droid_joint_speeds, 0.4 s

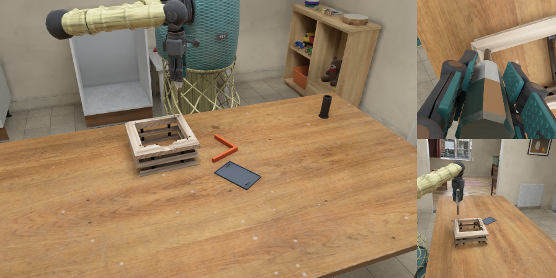R joints 97 79 95 129 -79 -98 2, 525 -375 293, -1 3 -100, 75 -66 -3, 32. Torso joints 637. Base. Camera 1705 -863 816, -74 39 -54, 46 89 1

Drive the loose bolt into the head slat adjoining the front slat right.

[0.03, 0.07, -0.13, 0.01, -0.06, 0.08, -0.04, 1.00, -0.006, 0.000, 0.000, 0.000]
